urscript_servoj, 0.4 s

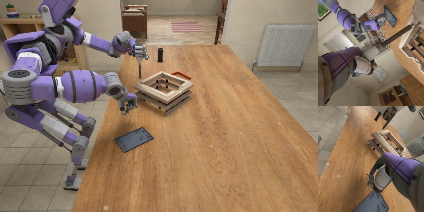R joints 132 78 -107 106 112 -53 -47, 477 -296 68, 2 -7 -100, 42 91 -5, 0, tips 17 39 107, 19 52 108, 6 44 70, -10 41 62. L joints 89 28 -50 116 42 -38 -67, 586 -74 276, 95 -32 -5, 32 95 3, 0, tips 35 -65 102, 20 -37 69, 6 -36 68, -9 -32 64. Torso joints 309. Base. Camera 604 -1086 638, 2 83 -56, 100 -2 1
servoj([2.2955, 1.3592, -1.8698, 1.8526, 1.9465, -0.9262, -0.8254]) # right
rq_move(255) # right
set_thumb([0.017, 0.039, 0.107]) # right
set_index([0.019, 0.052, 0.108]) # right
set_middle([0.006, 0.044, 0.070]) # right
set_ring([-0.010, 0.041, 0.062]) # right
servoj([1.5502, 0.4821, -0.8666, 2.0325, 0.7376, -0.6558, -1.1727]) # left
rq_move(255) # left
set_thumb([0.035, -0.065, 0.102]) # left
set_index([0.020, -0.037, 0.069]) # left
set_middle([0.006, -0.036, 0.068]) # left
set_ring([-0.009, -0.032, 0.064]) # left
set_torso([0.309])
set_base([0.000, 0.000, 0.0000])

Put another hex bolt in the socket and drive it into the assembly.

servoj([2.4130, 1.2905, -1.9064, 2.1185, 1.7101, -0.8099, -0.6935]) # right
set_thumb([0.018, 0.040, 0.105]) # right
set_index([0.019, 0.049, 0.106]) # right
set_middle([0.006, 0.044, 0.069]) # right
servoj([1.6003, 0.6913, -0.9058, 2.0581, 1.1226, -0.4742, -1.3621]) # left
set_thumb([0.034, -0.069, 0.099]) # left
set_index([0.022, -0.044, 0.057]) # left
set_middle([0.006, -0.046, 0.058]) # left
set_ring([-0.009, -0.043, 0.051]) # left
set_torso([0.306])
